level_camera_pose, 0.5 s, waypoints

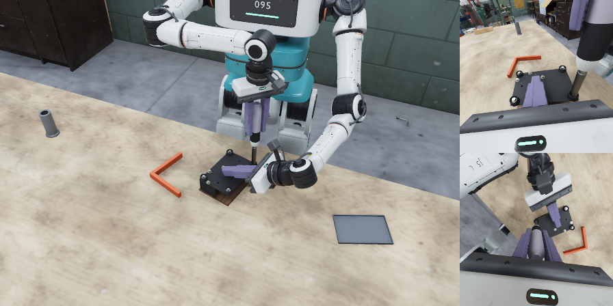R 69 720 867, -1 100 1, -93 0 -37, 29. L -12 852 827, -75 45 48, 54 1 84, 0. Base. Camera 918, 0 68 73, 100 1 0
R517680467499600501407500463029 L497713457425545548554501584000 B500500500

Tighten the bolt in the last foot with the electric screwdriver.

R517682467499600501407500463000 L498715457426547548554500584000
